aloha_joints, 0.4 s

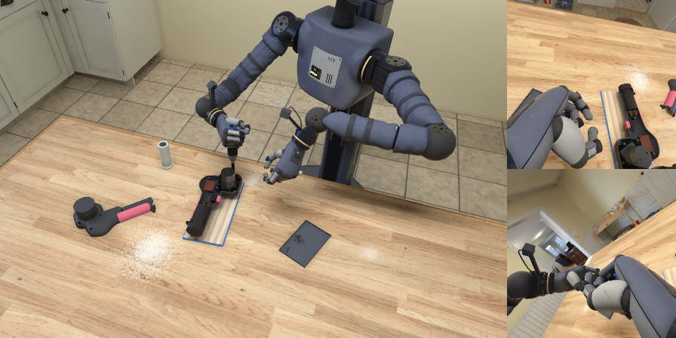R joints 40 21 -34 94 107 -52 28, 511 51 245, -50 86 -7, 86 50 7, 0, tips 35 65 102, 20 40 67, 5 37 69, -9 31 65, -21 29 64. L joints 91 56 -92 122 54 -66 135, 555 148 187, 27 -65 -71, -72 -63 29, 4, tips 18 -33 106, 18 -61 108, 6 -43 74, -10 -40 66, -21 -39 60. Torso joints 608. Base. Camera 1151 725 1016, -49 -52 -70, -73 69 0
[1.588, 0.981, -1.600, 2.125, 0.945, -1.151, 2.354, 0.04, 0.018, -0.033, 0.106, 0.018, -0.061, 0.108, 0.006, -0.043, 0.074, -0.010, -0.040, 0.066, -0.021, -0.039, 0.060, 0.693, 0.366, -0.591, 1.640, 1.868, -0.901, 0.491, 0.00, 0.035, 0.065, 0.102, 0.020, 0.040, 0.067, 0.005, 0.037, 0.069, -0.009, 0.031, 0.065, -0.021, 0.029, 0.064, 0.608, 0.000, 0.000, 0.000]

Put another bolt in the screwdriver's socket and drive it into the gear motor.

[1.588, 0.979, -1.600, 2.122, 0.946, -1.150, 2.352, 0.04, 0.018, -0.033, 0.106, 0.018, -0.061, 0.108, 0.006, -0.044, 0.074, -0.010, -0.040, 0.066, -0.021, -0.039, 0.060, 0.688, 0.361, -0.589, 1.628, 1.872, -0.904, 0.479, 0.00, 0.034, 0.068, 0.100, 0.020, 0.046, 0.054, 0.005, 0.044, 0.053, -0.010, 0.042, 0.055, -0.022, 0.039, 0.050, 0.608, 0.000, 0.000, 0.000]
